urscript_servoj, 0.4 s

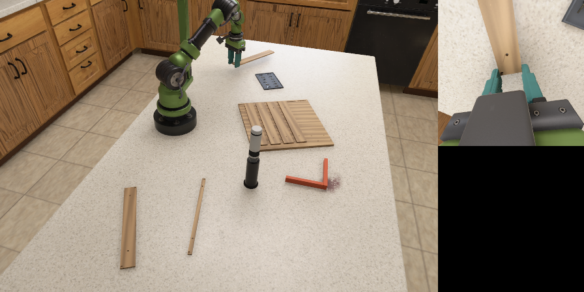R joints -54 50 37 81 -51 72 20, 109 491 48, -1 -2 -100, 84 -55 0, 37. Camera 465 -930 772, -22 72 -66, 95 30 1
servoj([-0.9443, 0.8695, 0.6494, 1.4054, -0.8873, 1.2583, 0.3494])
rq_move(154)

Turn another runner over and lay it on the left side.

servoj([-0.8515, 0.6627, 0.6831, 1.6258, -0.6910, 1.2846, 0.6416])
rq_move(181)
